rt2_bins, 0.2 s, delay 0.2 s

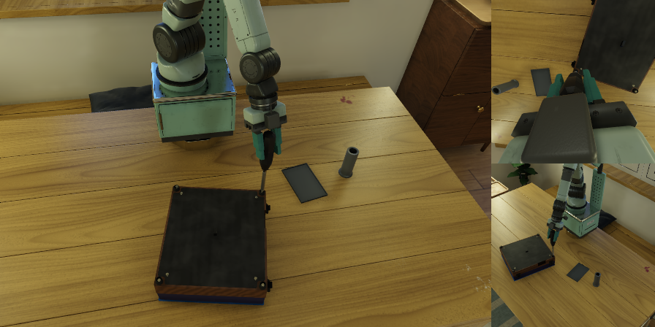R 391 155 267, 36 9 -93, 26 -97 1, 38. Camera 1063 -76 973, -66 17 -73, 20 98 5

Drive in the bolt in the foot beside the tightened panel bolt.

0 129 128 127 128 131 128 255
